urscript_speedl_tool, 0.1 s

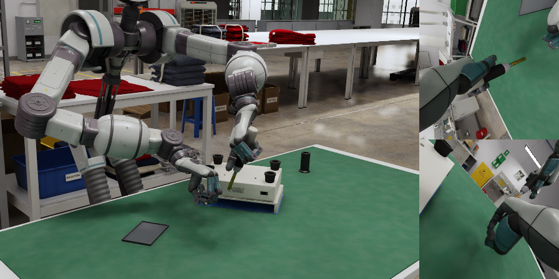R 9 647 1574, 14 91 -39, 78 -35 -52, 0, tips 24 50 133, 28 66 135, 9 54 85. L 168 458 1454, 63 75 -22, 60 -28 75, 0, tips 85 -118 98, 31 -49 98, 7 -50 89. Base. Camera 715, 1 26 97, 100 -3 0

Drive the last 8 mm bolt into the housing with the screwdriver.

speedl(in_tool([0.012, 0.014, -0.030, -0.45, -0.21, -0.57]), a=5) # right
rq_move(254) # right
set_thumb([0.000, 0.000, 0.000]) # right
set_index([0.000, 0.000, 0.000]) # right
set_middle([0.000, 0.000, 0.000]) # right
speedl(in_tool([0.000, 0.000, 0.000, 0.00, 0.00, 0.00]), a=5) # left
rq_move(255) # left
set_thumb([0.000, 0.000, 0.000]) # left
set_index([0.000, 0.000, 0.000]) # left
set_middle([0.000, 0.000, 0.000]) # left
set_base([0.000, 0.000, 0.00])
